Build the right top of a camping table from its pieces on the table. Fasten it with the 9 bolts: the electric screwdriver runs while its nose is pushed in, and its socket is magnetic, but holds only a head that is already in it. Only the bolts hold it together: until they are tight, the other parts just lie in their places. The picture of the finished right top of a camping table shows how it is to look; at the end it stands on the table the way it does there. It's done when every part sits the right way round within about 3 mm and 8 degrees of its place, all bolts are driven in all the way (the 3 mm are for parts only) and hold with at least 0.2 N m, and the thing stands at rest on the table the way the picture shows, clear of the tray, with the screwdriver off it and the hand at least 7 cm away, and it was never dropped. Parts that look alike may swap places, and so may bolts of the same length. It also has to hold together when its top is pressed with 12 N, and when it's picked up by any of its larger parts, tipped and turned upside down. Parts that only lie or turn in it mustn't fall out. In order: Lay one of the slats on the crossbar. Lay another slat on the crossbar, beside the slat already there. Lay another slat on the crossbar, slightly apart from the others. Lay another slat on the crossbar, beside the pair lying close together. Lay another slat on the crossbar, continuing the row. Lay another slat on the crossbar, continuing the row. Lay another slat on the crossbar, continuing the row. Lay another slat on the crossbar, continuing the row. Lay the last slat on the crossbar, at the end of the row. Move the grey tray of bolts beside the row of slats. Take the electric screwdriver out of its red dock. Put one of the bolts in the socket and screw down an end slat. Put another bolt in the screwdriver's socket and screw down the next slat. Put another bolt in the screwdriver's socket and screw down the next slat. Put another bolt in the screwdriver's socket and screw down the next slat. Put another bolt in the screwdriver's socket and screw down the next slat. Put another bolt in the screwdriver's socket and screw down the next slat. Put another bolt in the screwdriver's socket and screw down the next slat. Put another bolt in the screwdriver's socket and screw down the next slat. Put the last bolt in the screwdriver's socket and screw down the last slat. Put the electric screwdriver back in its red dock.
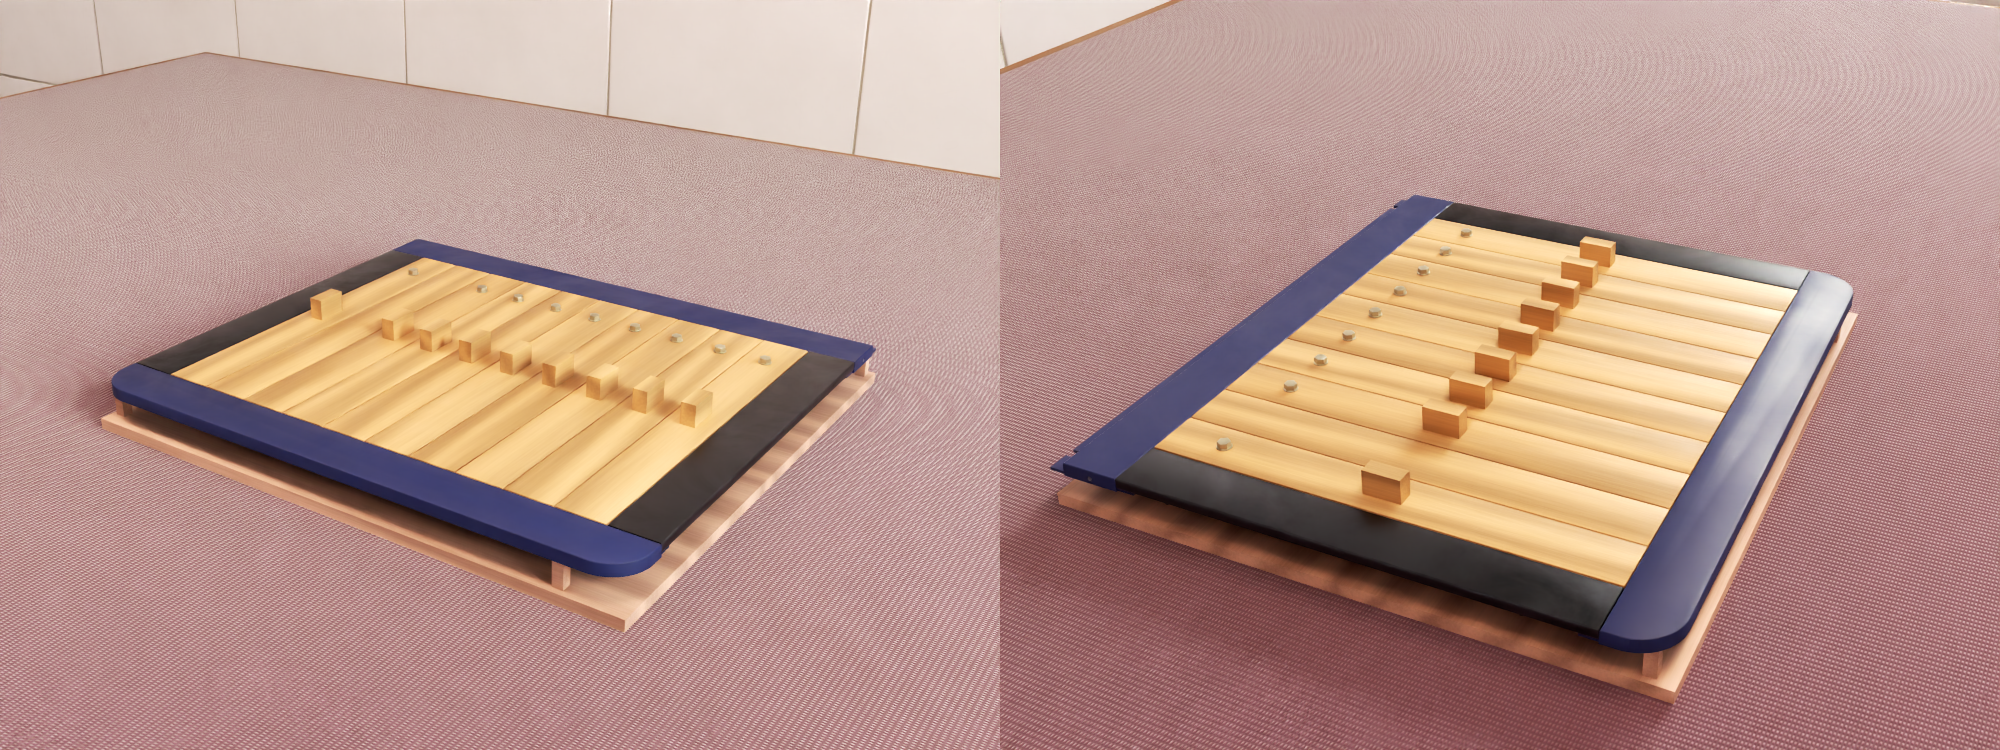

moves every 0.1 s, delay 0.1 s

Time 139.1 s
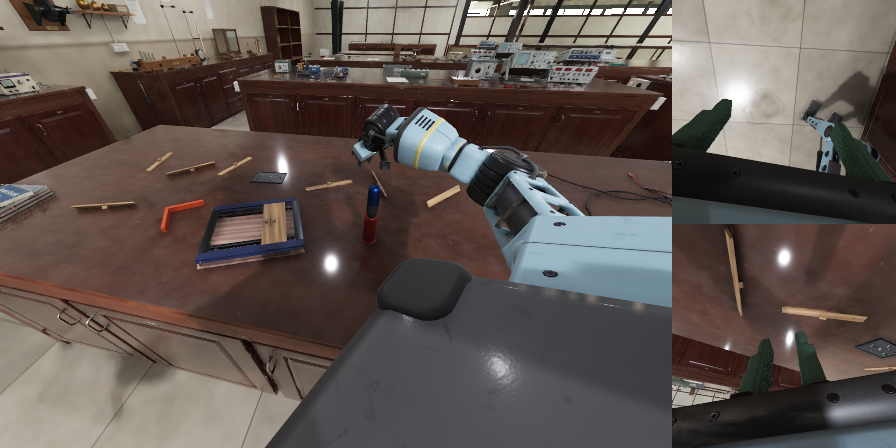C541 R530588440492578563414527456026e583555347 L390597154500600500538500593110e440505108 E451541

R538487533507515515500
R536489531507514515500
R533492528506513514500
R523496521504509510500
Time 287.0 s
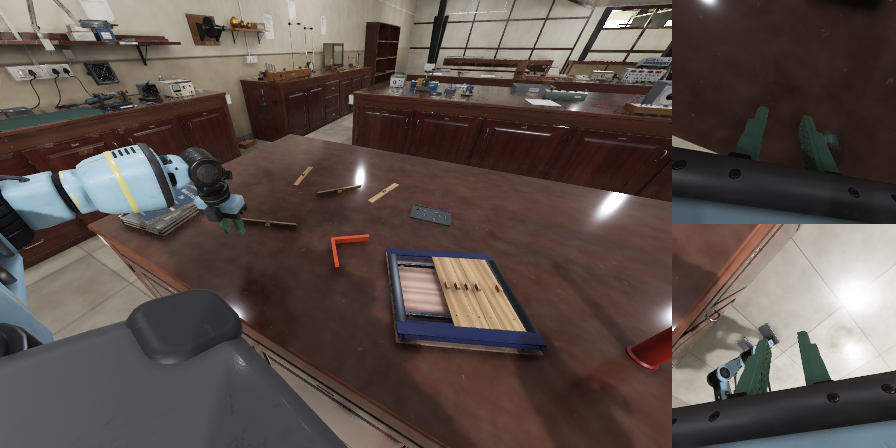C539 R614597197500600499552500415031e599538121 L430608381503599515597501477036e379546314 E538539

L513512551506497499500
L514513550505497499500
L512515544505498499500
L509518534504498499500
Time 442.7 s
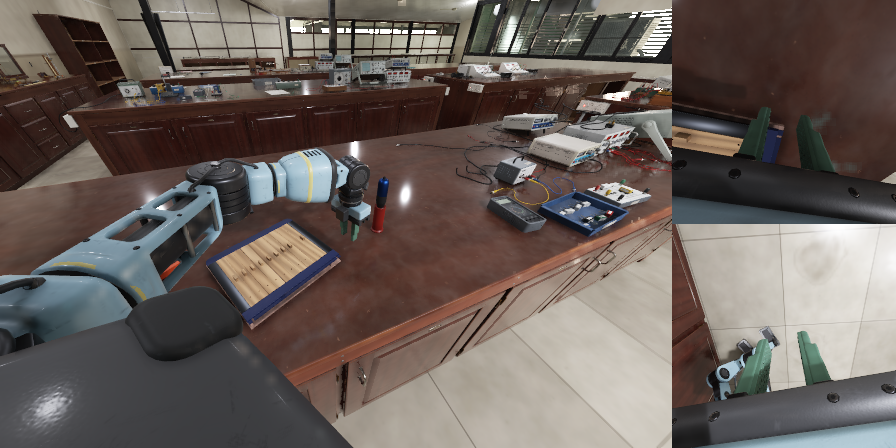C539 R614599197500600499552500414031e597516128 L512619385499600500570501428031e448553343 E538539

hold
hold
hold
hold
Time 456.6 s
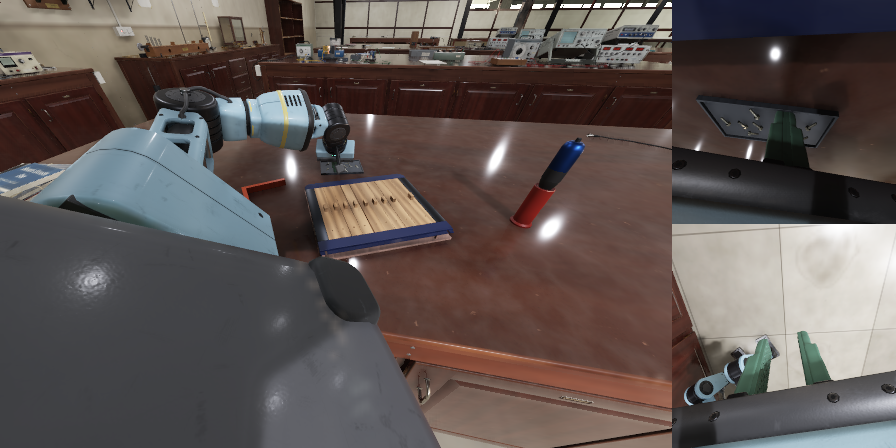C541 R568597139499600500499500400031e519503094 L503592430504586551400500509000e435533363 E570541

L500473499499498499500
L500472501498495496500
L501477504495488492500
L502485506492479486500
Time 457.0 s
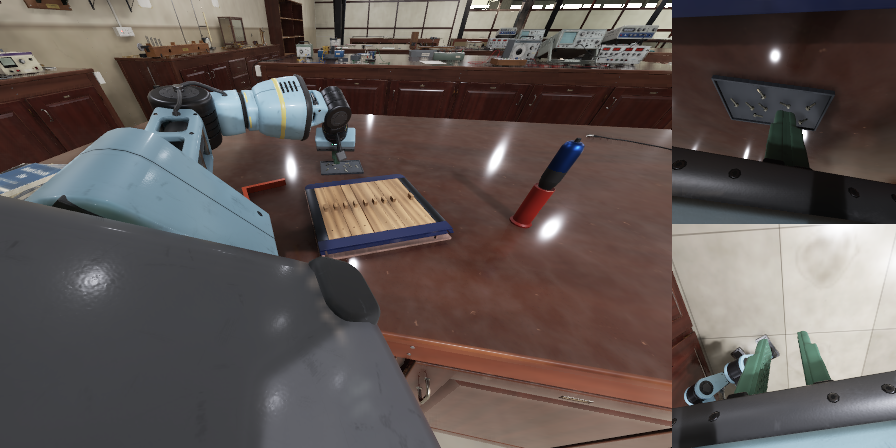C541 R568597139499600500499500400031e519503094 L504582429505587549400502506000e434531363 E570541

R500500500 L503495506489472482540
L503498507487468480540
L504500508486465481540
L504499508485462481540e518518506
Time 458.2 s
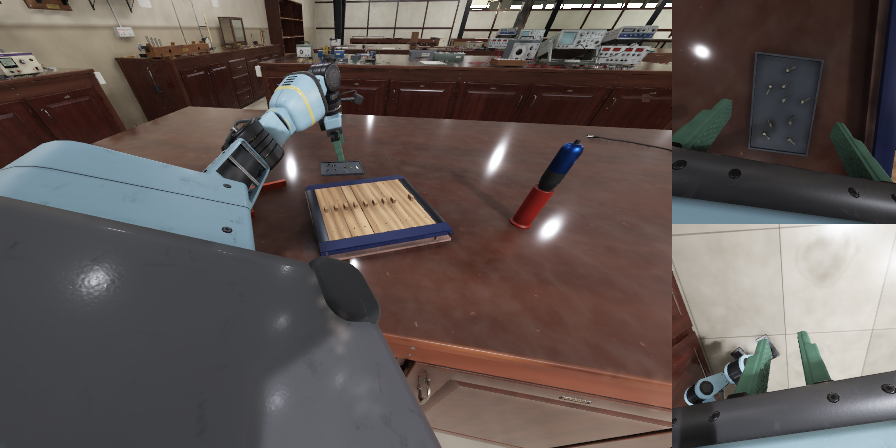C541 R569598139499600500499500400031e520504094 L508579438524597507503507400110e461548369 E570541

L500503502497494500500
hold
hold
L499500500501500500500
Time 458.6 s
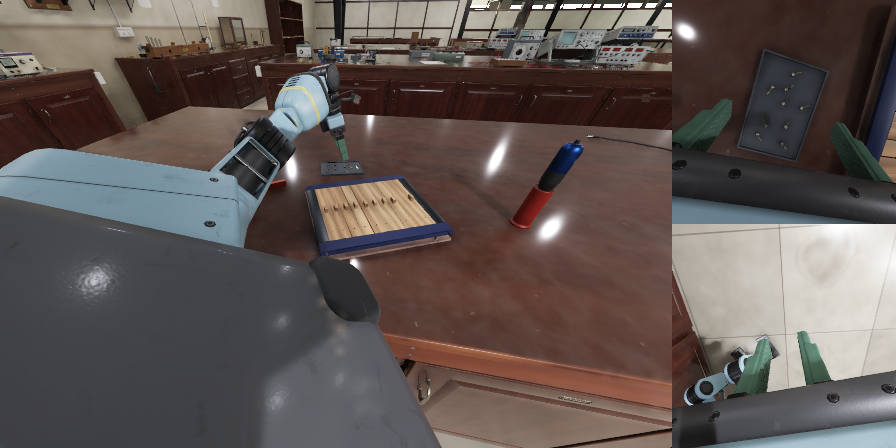C541 R569598139499600500499500400031e520504094 L508580439525597503516499401110e465548369 E570541

hold
hold
hold
hold
hold
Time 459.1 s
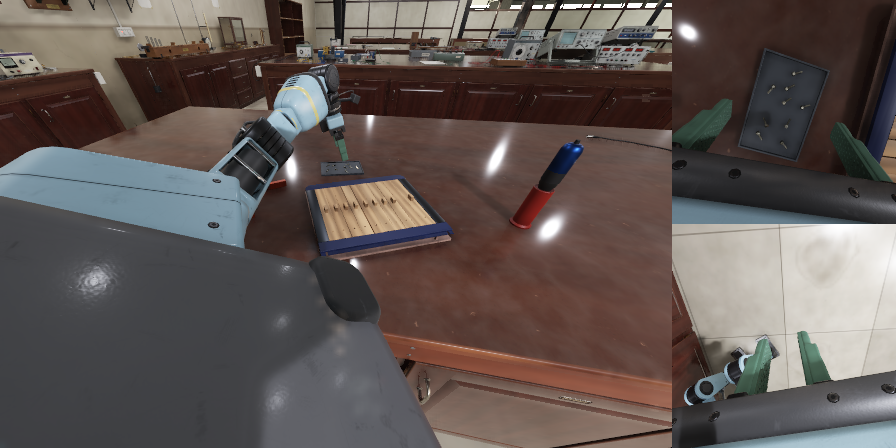C541 R569598139499600500499500400031e520504094 L508580439526597504516500401110e464548369 E570541

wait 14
L500503500
L501508500500502500500
L502516500500503500500
L503524500500504500500
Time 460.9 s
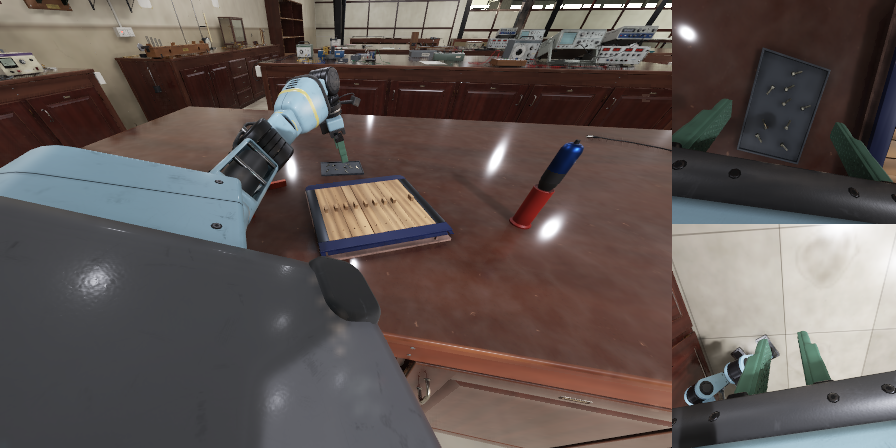C541 R569598139499600500499500400031e520504094 L508582439526597504514500401110e464548369 E570541

L502526500500505500500
L501523500500504500500
L501517500500502500500
L500510500
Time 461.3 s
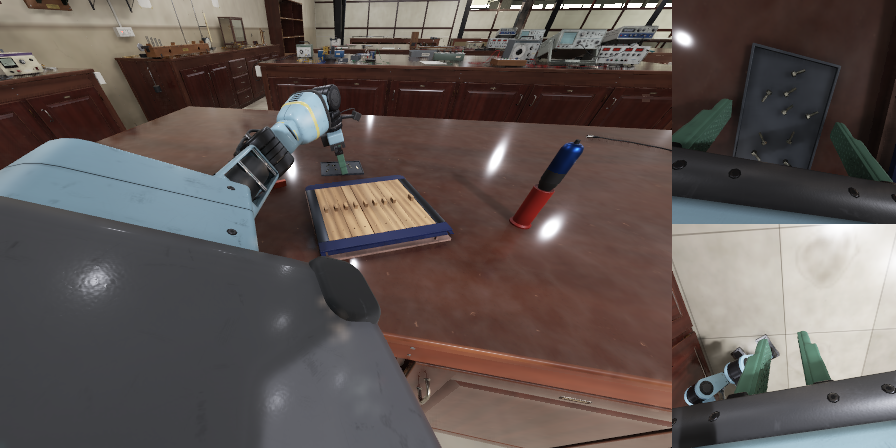C541 R569598139499600500499500400031e520504094 L509593439526597502508500400110e464552368 E570541

L500505500
hold
hold
L500500500500500500460
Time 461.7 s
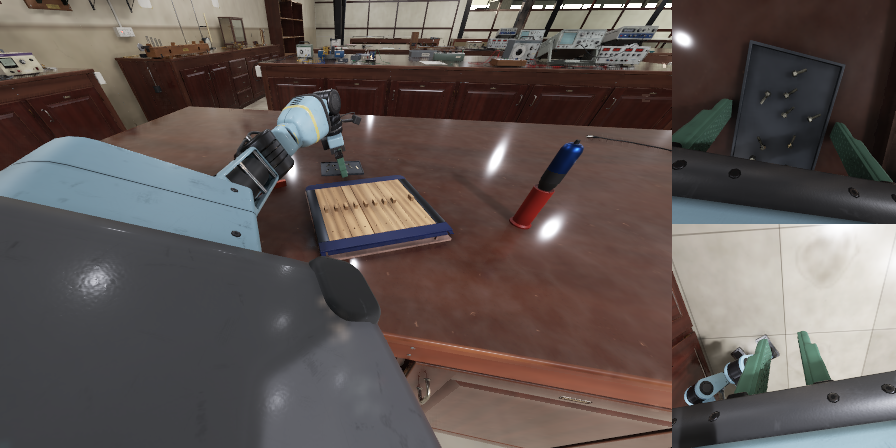C541 R569598139500600500499500400031e520504094 L509595439526597502508500400110e464553368 E570541

L500500500500500500460
L499500501500500500460
L500501500500500500490
L500500500500500500490
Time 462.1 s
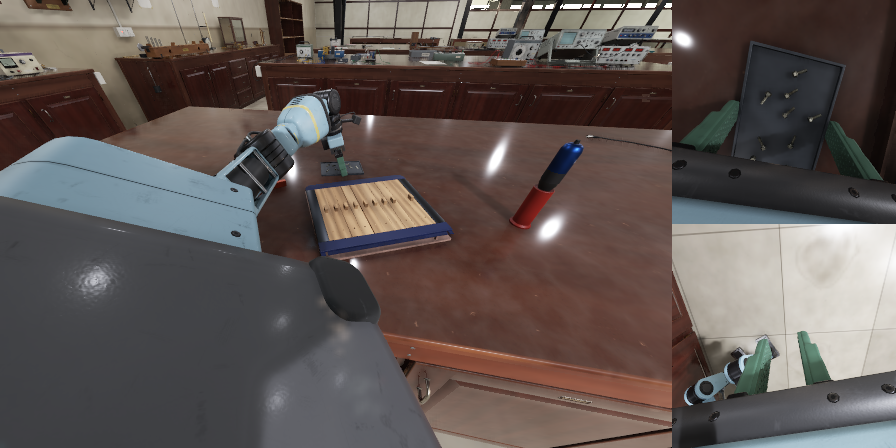C541 R569598139499600500499500400031e520504094 L509595439526597502508500400096e464553368 E570541

L500500500500500500490
hold
hold
hold
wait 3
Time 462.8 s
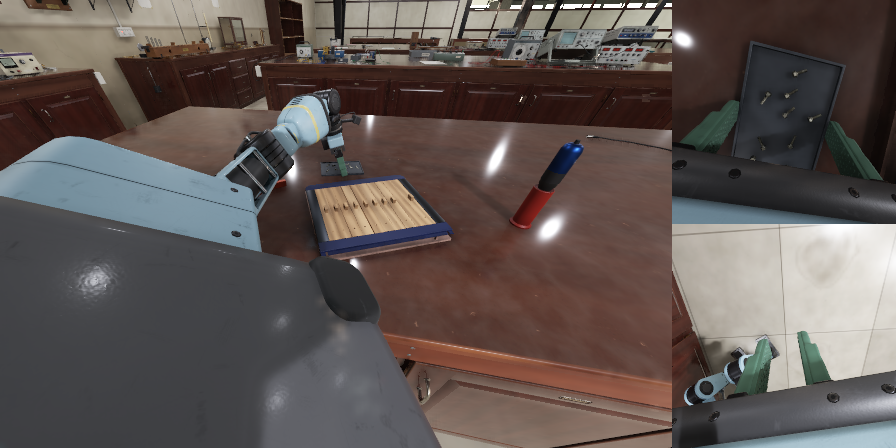C541 R569598139499600500499500400031e520504094 L509595439526597502508500400096e464553368 E570541

hold
hold
hold
hold
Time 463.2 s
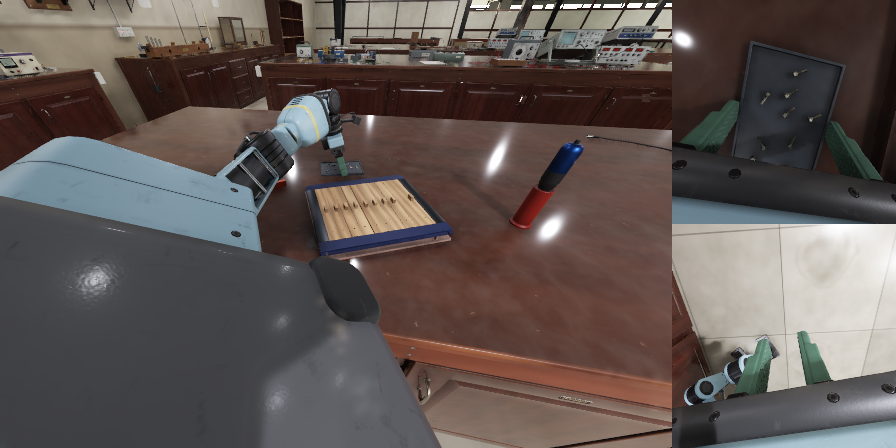C541 R569598139499600500499500400031e520504094 L509595439526597502508500400096e464553368 E570541

hold
hold
hold
L500496500
L500491500
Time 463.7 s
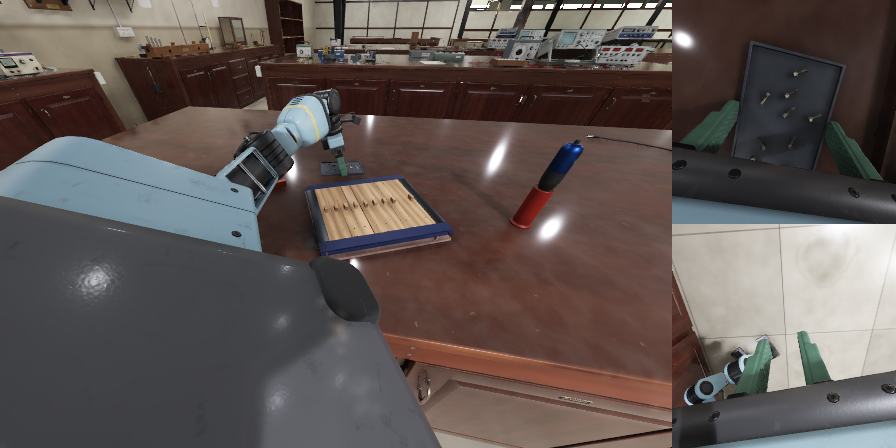C541 R569598139499600500499500400031e520504094 L509595439526597502508500400096e464553368 E570541

L499483499
L498476496
L495476488
L494483480
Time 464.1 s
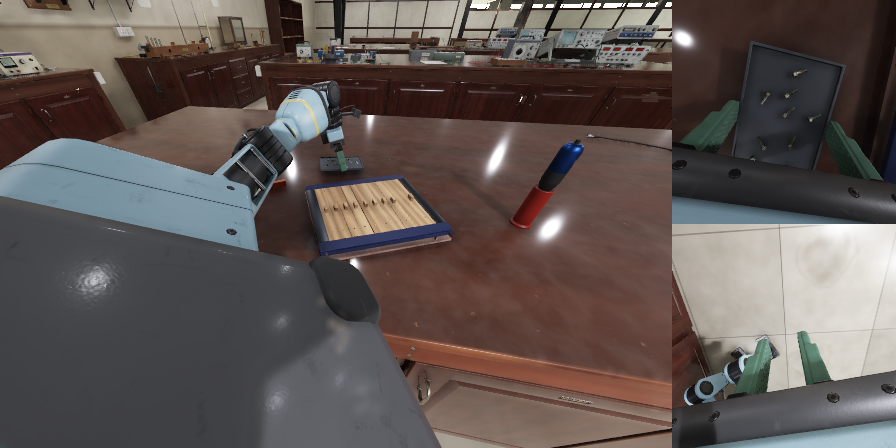C541 R569598139499600500499500400031e520504094 L509589437526597502508500400096e463552368 E570541

L493492479
L495496482
L498496489
L499496495
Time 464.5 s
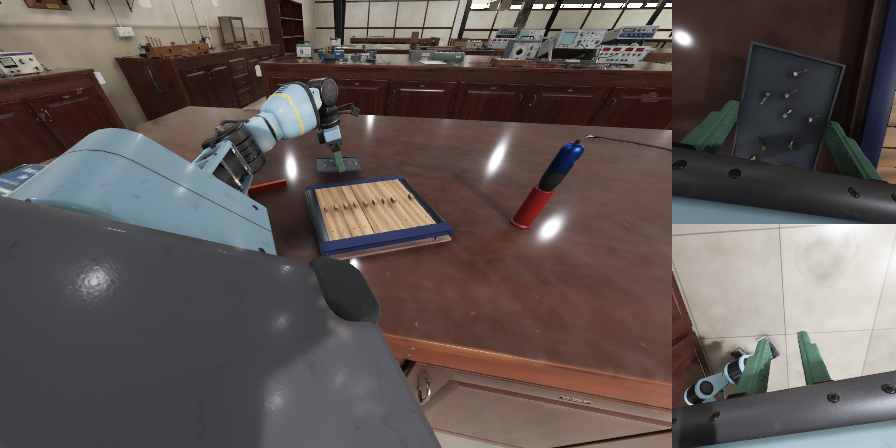C541 R569598139499600500499500400031e520504094 L507587430525597502508500400096e449549367 E570541

hold
hold
hold
R500498499 L499494499
R500492499e498494499 L499488499e499493500
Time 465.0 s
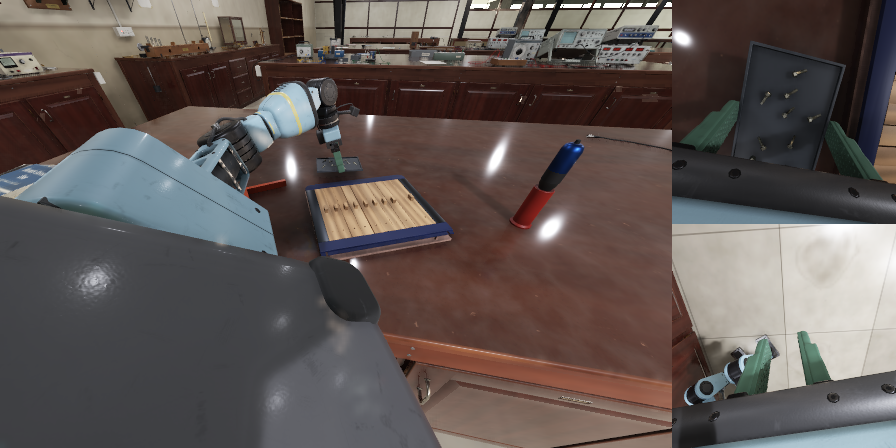C541 R569598139499600500499500400031e520504094 L506586429526597502508500400096e447548367 E570541

R500485499500500499500e498488497 L499481499e500488499
R500481499e499484496 L499476499e502486499
R499477499e500481496 L499473499e504484499
R500472500e499478496 L500469500500500499500e505480499
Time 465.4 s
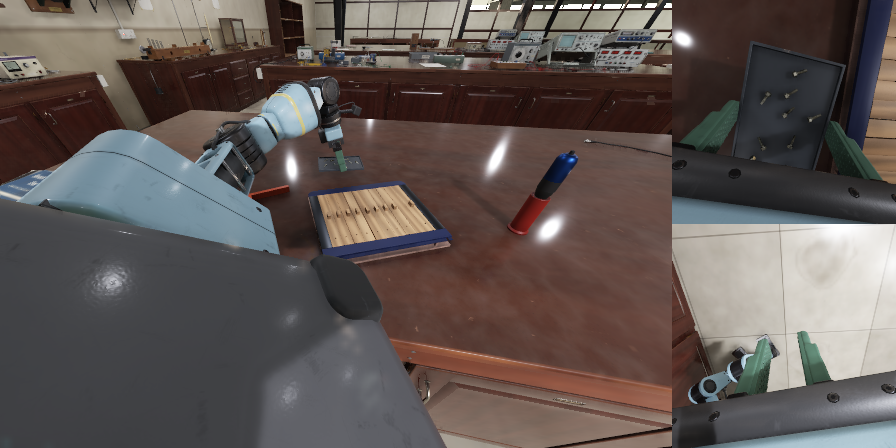C541 R571597139500600500499500400031e521506094 L508586430526597502508500400096e450551368 E570541

R500469500e500475495 L500465500e505477499
R500467499e501473494 L500463499e506474498
R500466499e501472492 L500462499e506472498
R500467499e503473490 L500464499e506472497
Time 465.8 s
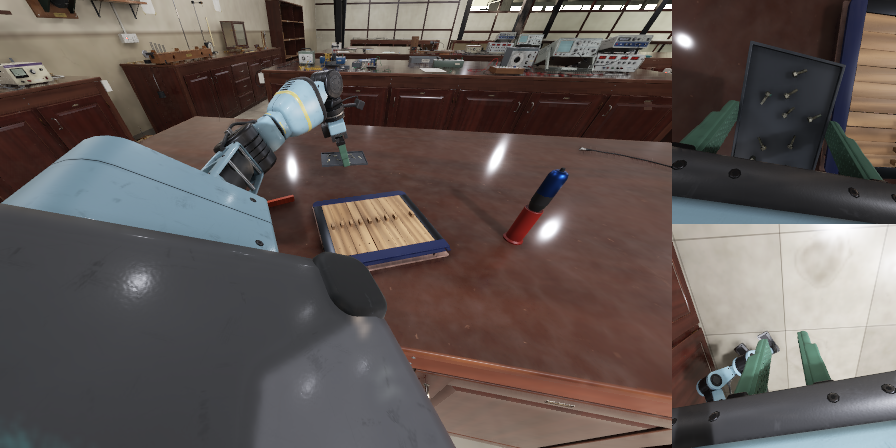C541 R573593141500600499499499400031e522506094 L511581431526596502508500400096e455552368 E570541

R500469499e505473489 L500467499e506473496
R499473499e507475488 L500470499e507476496
R499478499e508478487 L499475499e507479495
R499484499e510483488 L499481499e506484495
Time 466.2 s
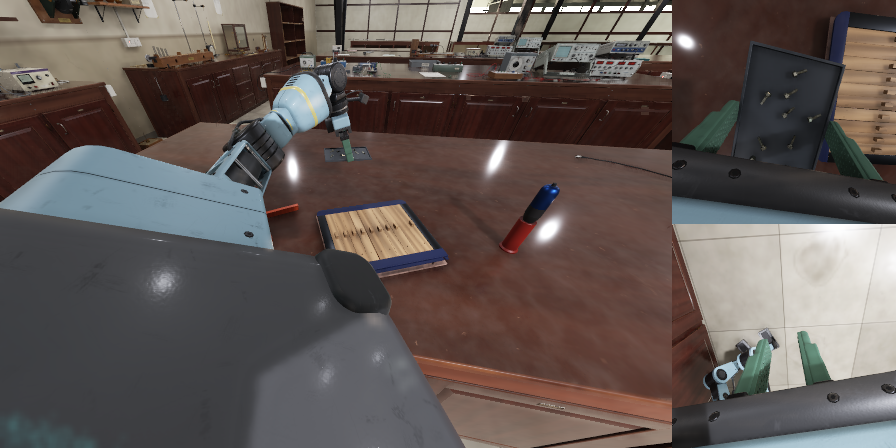C541 R576590142500600499499499400031e523506095 L513579432526596502508500400096e459551369 E570541

R499490499e510487489 L500488499e506489495
Re509493491 L500495499500500501500e506496496
Re507497493
Le501500498
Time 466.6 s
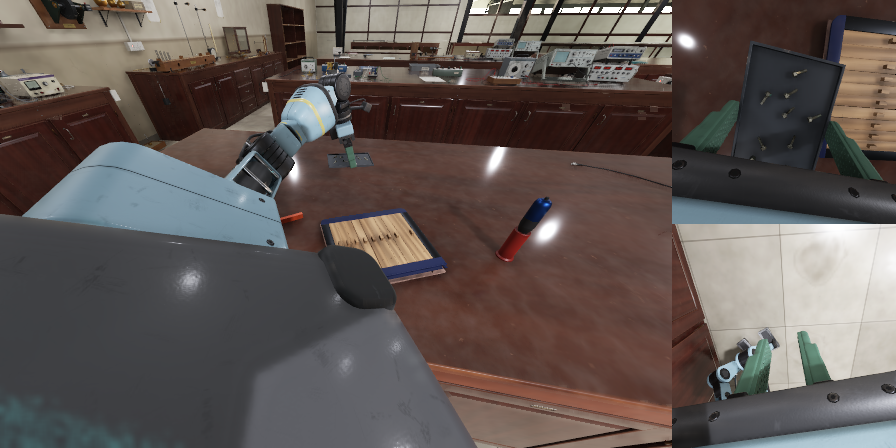C541 R579597142500600499499499400031e527512094 L516586433526597502508500400096e464557369 E570541

Le501503499
hold
R500498500500500500500 L499494499
B500500504
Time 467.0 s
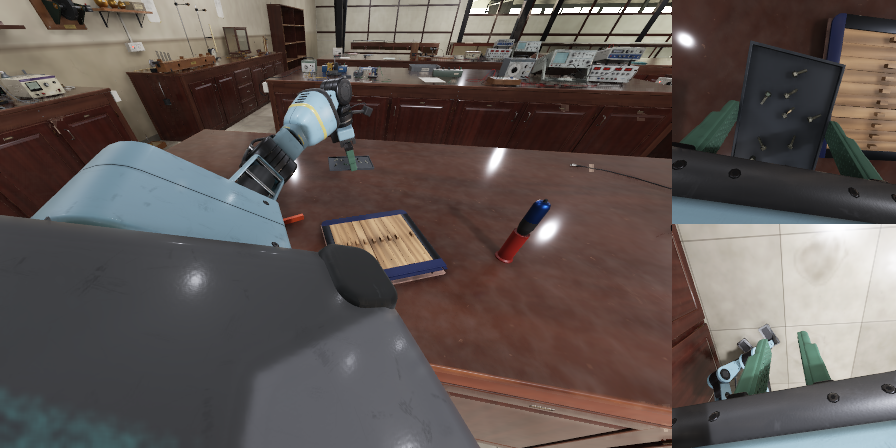C541 R579598143500600500499500400031e528513093 L517587433525597501508499400096e465558369 E570541

B501498515
B503497529
B505496542
B506494552
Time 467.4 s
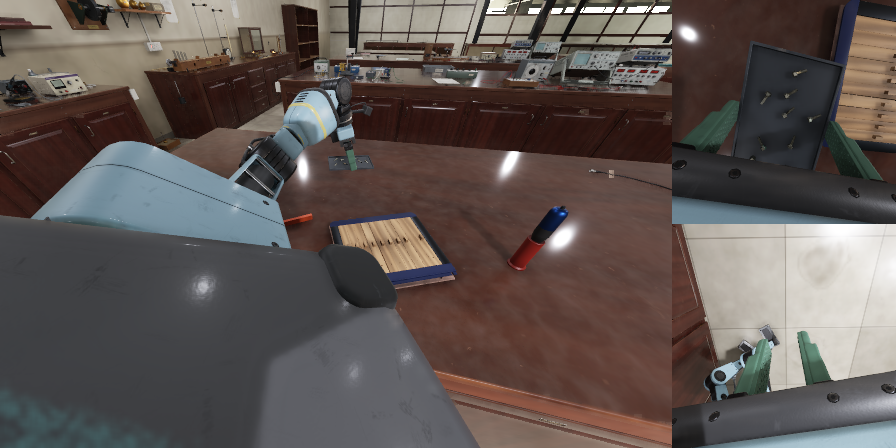C541 R579598143500600499499499400031e526513092 L516587433525597502508500400096e467558369 E570541

B506493562
B507493569
B507493572
B508492574
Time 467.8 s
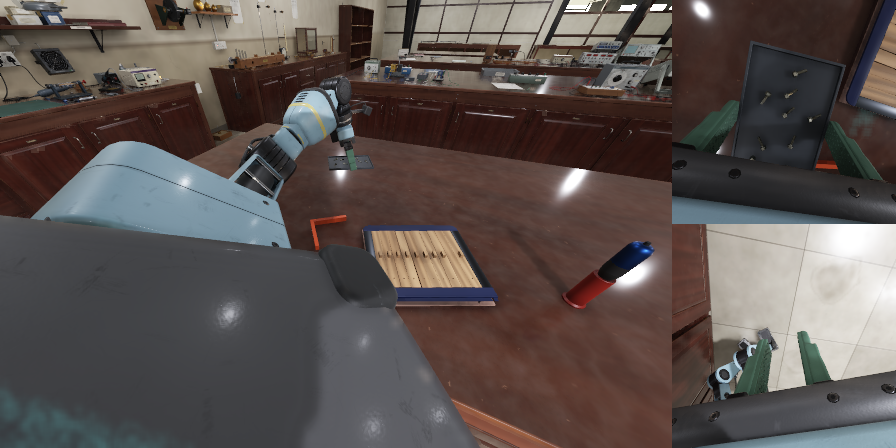C541 R579598143500600499499499400031e524513092 L516586433526597502508500400096e468558370 E570541

R500500499 B508492574
B507493570
B506494564
B506494556
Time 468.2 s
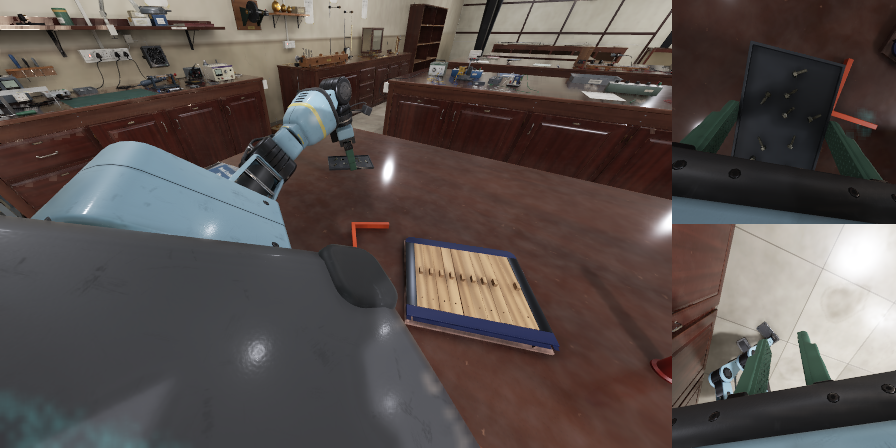C541 R579598142500600499499499400031e524513092 L516586433525597502508500400096e468558369 E570541

B505495546
B504496534
B502498520
B500499509
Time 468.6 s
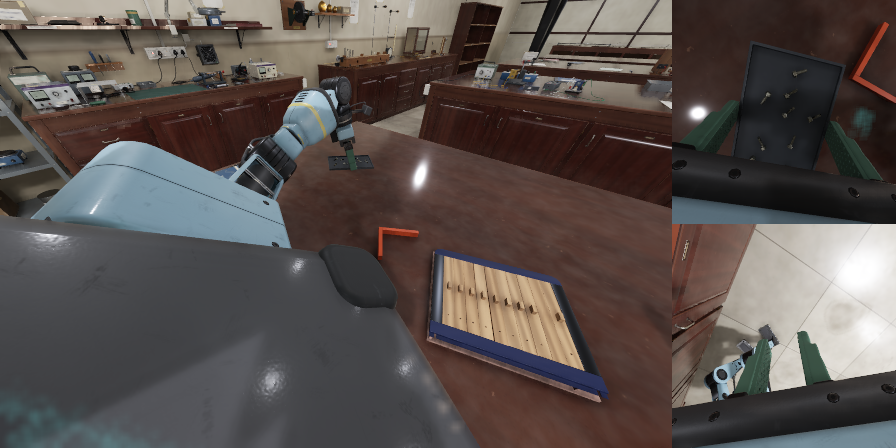C541 R579598142500600499499499400031e527513093 L516586433525597502508500400096e465558369 E570541

B500499509
B500497519
B501495534
B501493547
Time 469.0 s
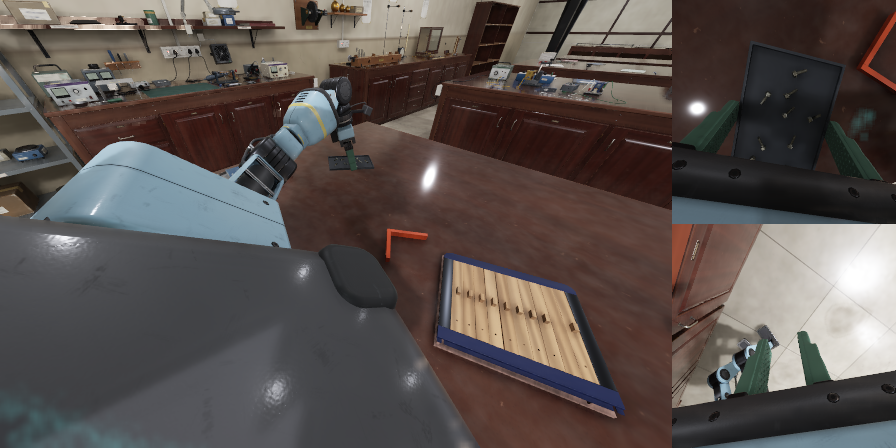C541 R579598142500600499499499400031e526513092 L516587433525597502508500400096e466558369 E570541

B501492557
B502491565
B502490571
B502489574
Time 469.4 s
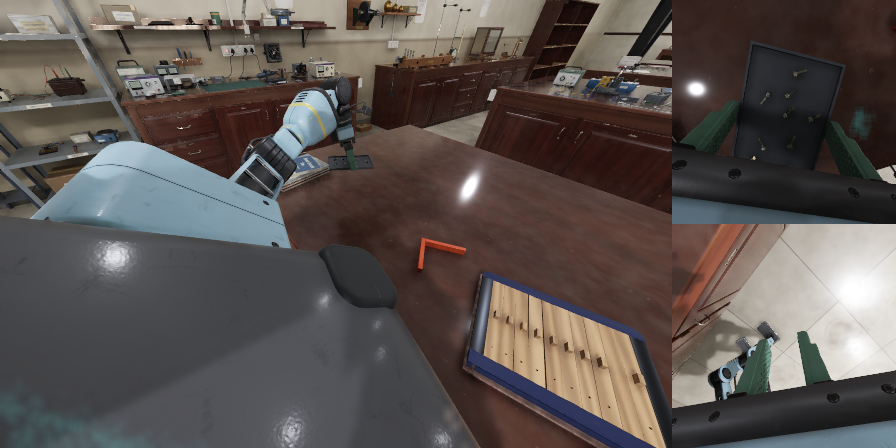C541 R579598142500600499499499400031e524513092 L516587433526597502508500400096e469558370 E570541

B502489575
B502489573
B502490568
B501491561
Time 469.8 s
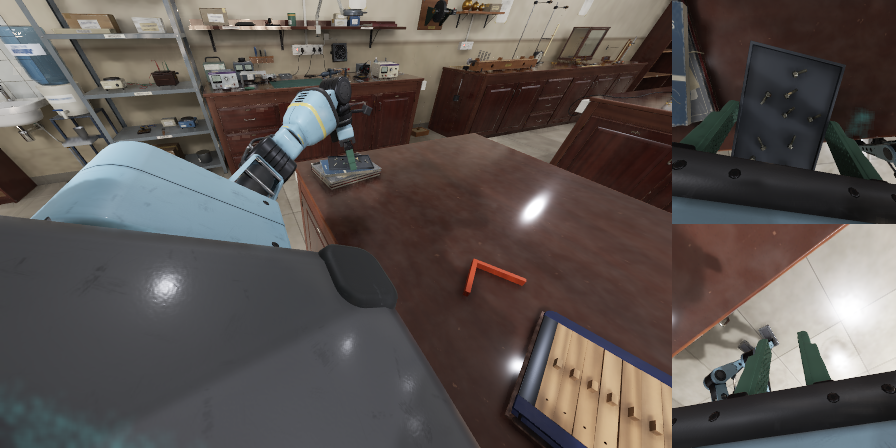C541 R579598142500600499499499400031e524513092 L516587433526597502508500400096e468558370 E570541

B501493552
B501494541
B501496529
B500498515
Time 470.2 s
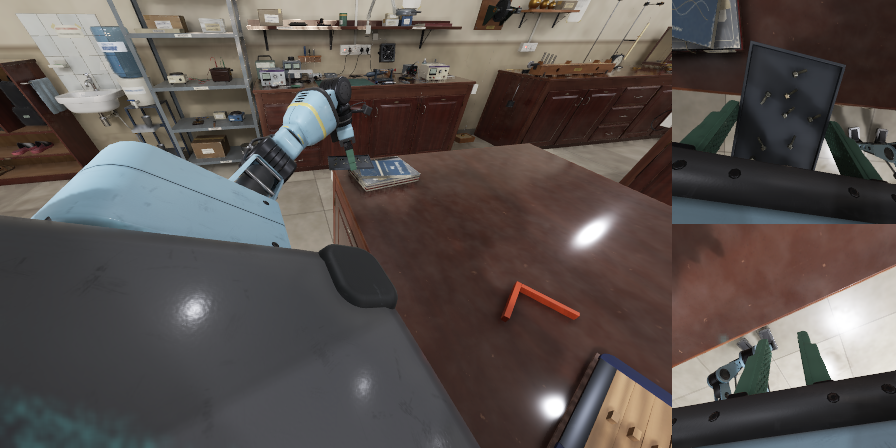C541 R579598142500600499499499400031e527513093 L516586433526597502508500400096e466558369 E570541

hold
hold
hold
hold
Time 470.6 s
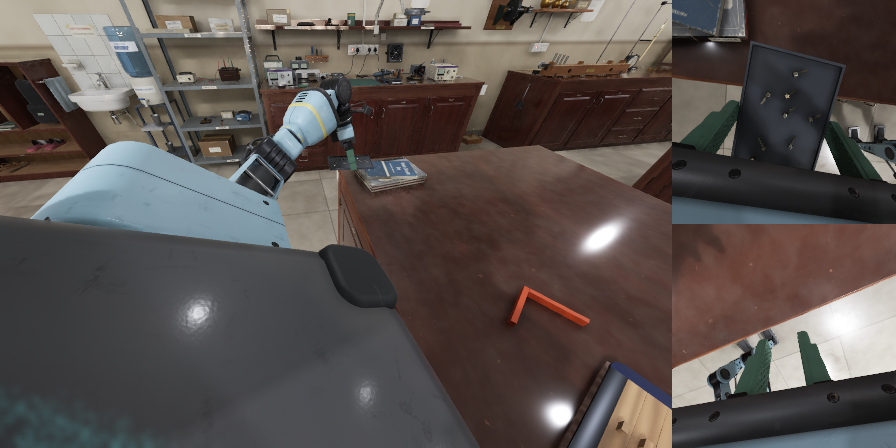C541 R579598142500600499499499400031e528513093 L516587433525597502508500400096e465558369 E570541

hold
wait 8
L500497498
L504498492500502500500
L508499484500505500500
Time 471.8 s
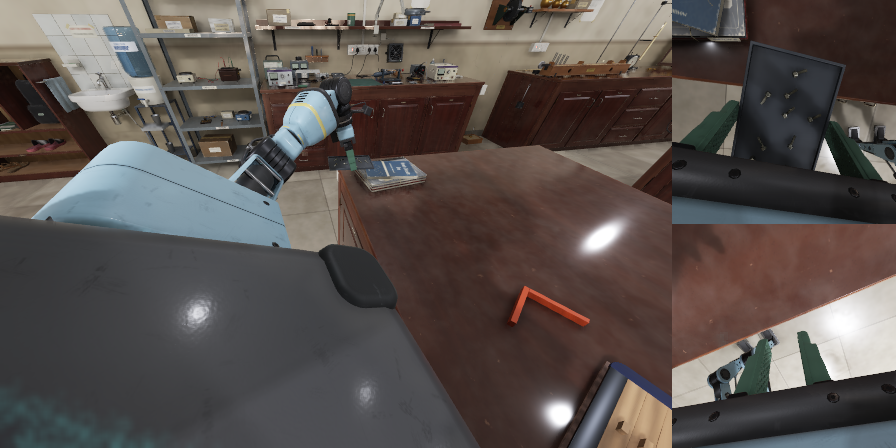C541 R579598142500600499499499400031e528513093 L517587432525597502507500400096e464558369 E570541

L515502472500509500500
L520505461500513500500
L523506455500514500500
L524506455500515500500
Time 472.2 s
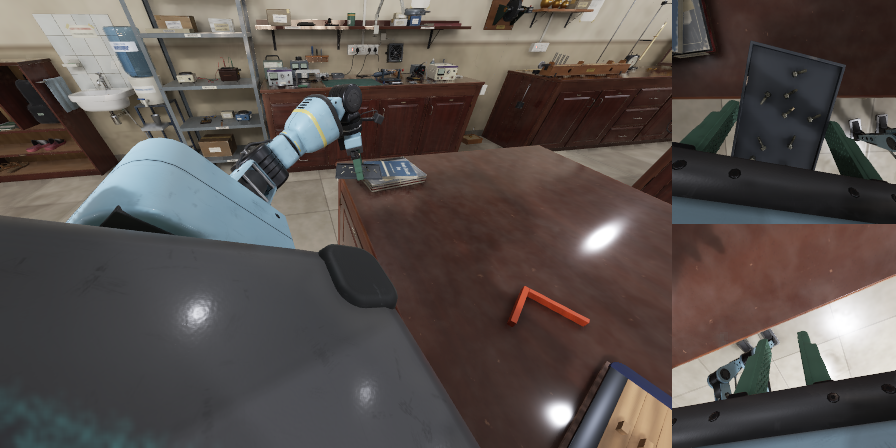C541 R579598142500600499499499400031e528513093 L524590419525597498492500400096e460561368 E570541

L525506454500515499500
L525507454499515499500
L524507455499514500500
L523507456500514500500
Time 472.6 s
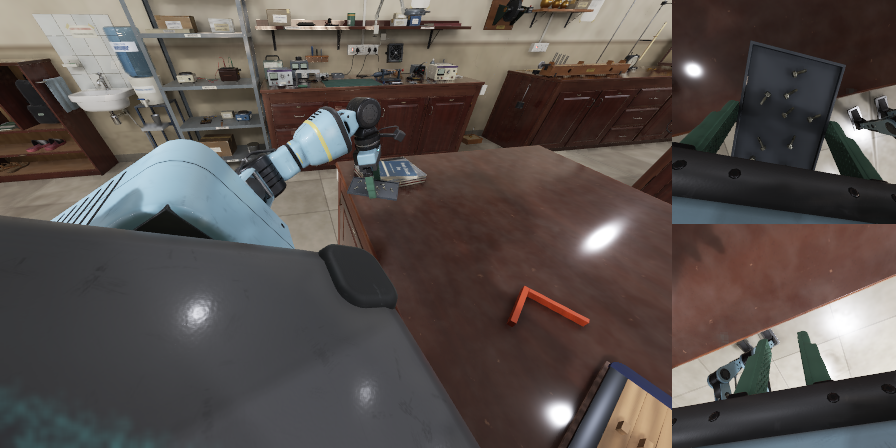C541 R579598142500600499499499400031e528513093 L534594399524597492470500405096e458566367 E570541

L523506456500514499500
L523506455500515499500e511508499
L524506455500515500500e513504499
L524506455500515500500
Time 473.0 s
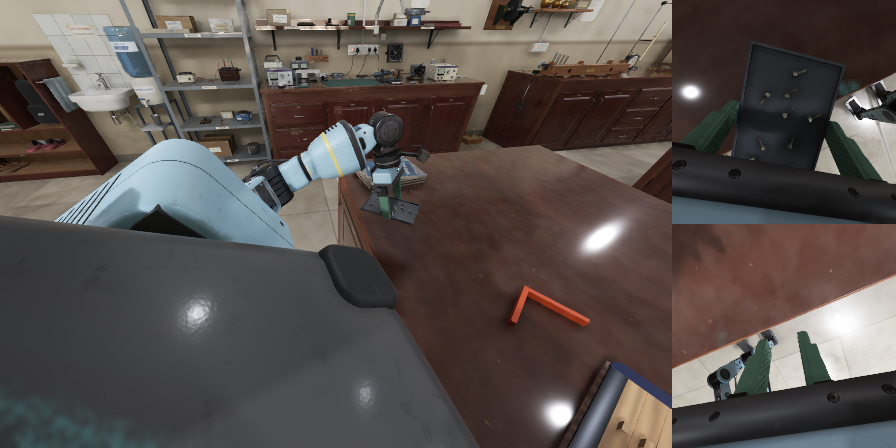C541 R579598142500600499499499400031e528513093 L544598380522597488450500413096e462571366 E570541

L525507455499515499500
L524508454499515500500
L524506455500515500500e524507497
L525507454500515499500
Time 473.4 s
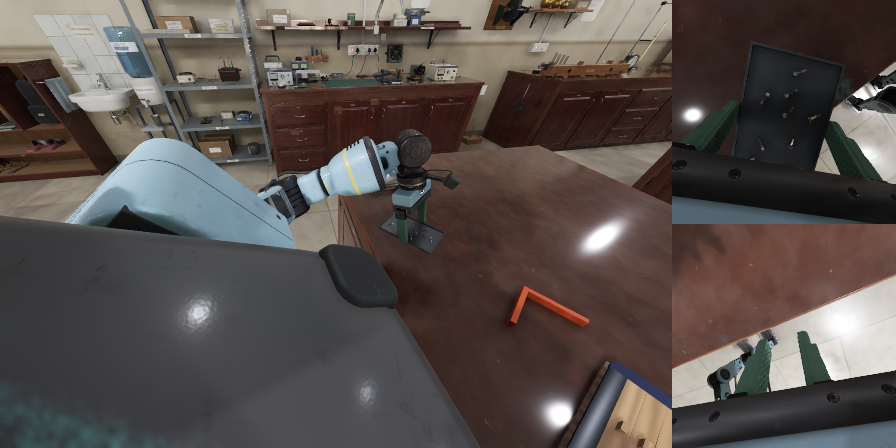C541 R579598142500600499499499400031e528513093 L555603360518597482432500427096e472577364 E570541

L524507455500514499500
L524507455500515500500
L524507455500515500500e531505490
L524507455499514499500e530501491
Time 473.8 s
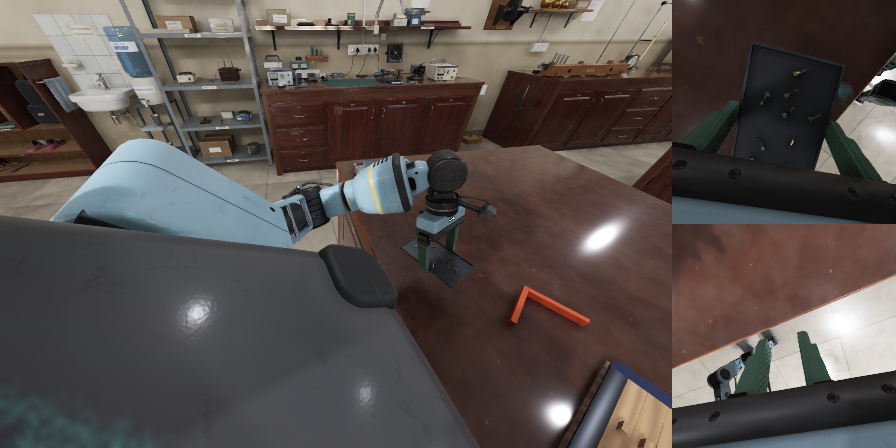C541 R579598142500600499499499400031e528513093 L565607340514597479417500444096e484581360 E570541

L524506455499514499500
L523507456500515500500
L523506458500515500500
L521507460500513500500
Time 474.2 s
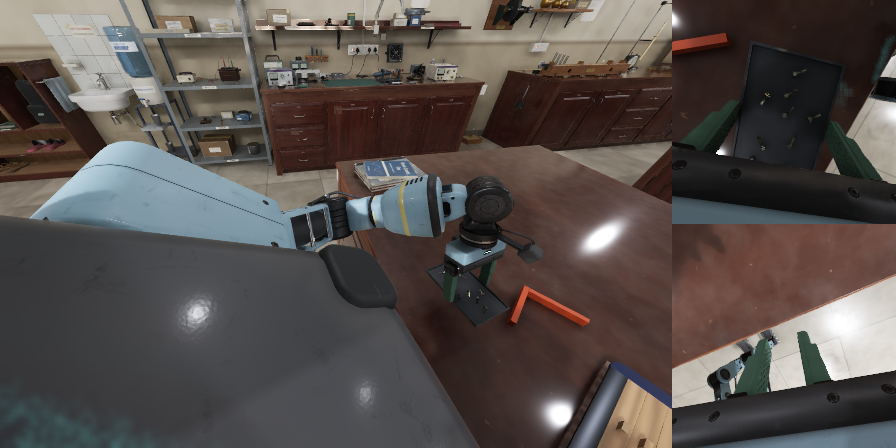C541 R579598142500600499499499400031e528513093 L576611320509597476407500465096e499583354 E570541

L519508462500512499500
L517510466500511499500
L512513478500507500500
L506517490500503500500
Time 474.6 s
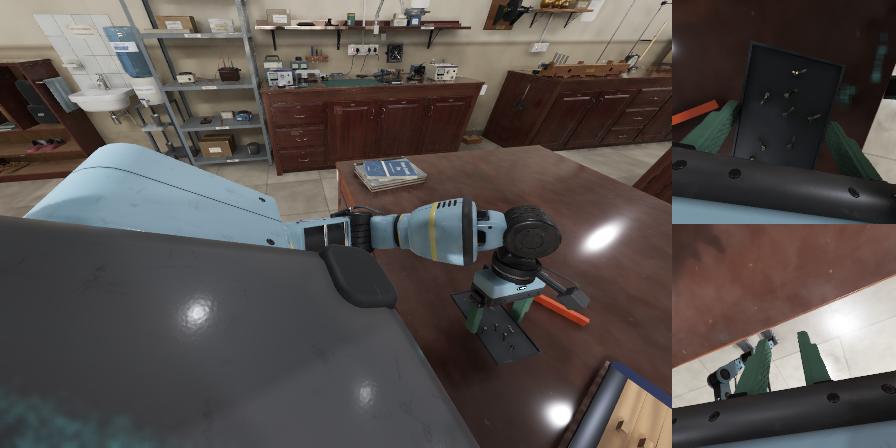C541 R579598142500600499499499400031e528513093 L584617305505597475402501481096e511586345 E570541

L501520497
L500521499
L500519499
L500517500
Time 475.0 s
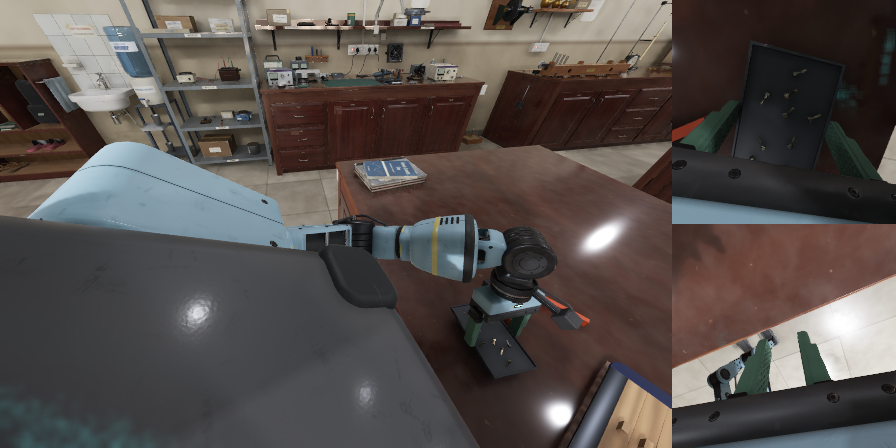C541 R579598142500600499499499400031e528513093 L585627303505597475402500483096e511590341 E570541

L500512500
L499507500
L500503500
L500501501
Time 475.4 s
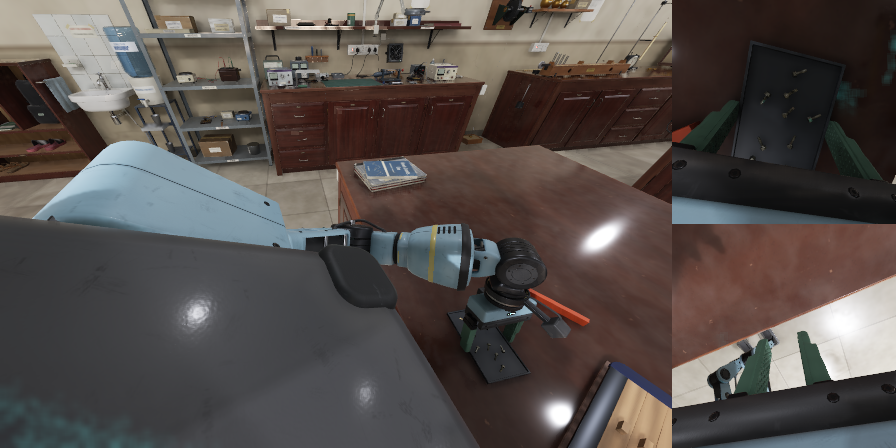C541 R579598142500600499499499400031e528513093 L585632303505597475402501483096e510592340 E570541

L500499500
L499502500500500500514
hold
L499502500
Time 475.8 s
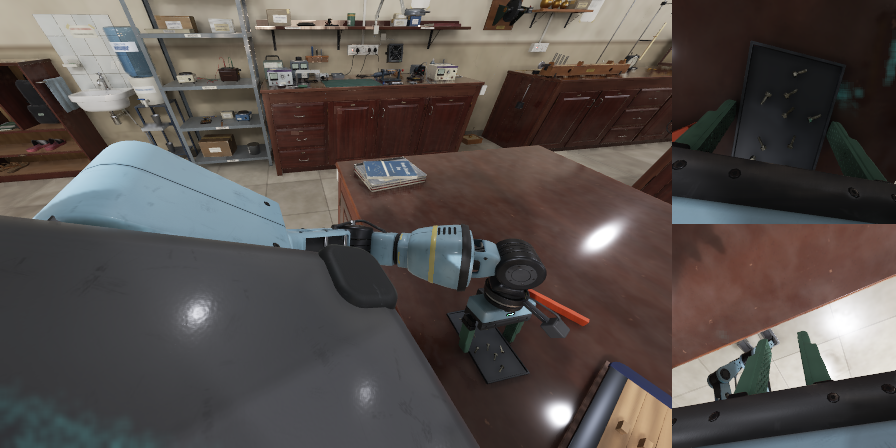C541 R579598142500600499499499400031e528513093 L585633303505597475402500483108e510592340 E570541

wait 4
L499500500
L499498500
L500489500
L500479500
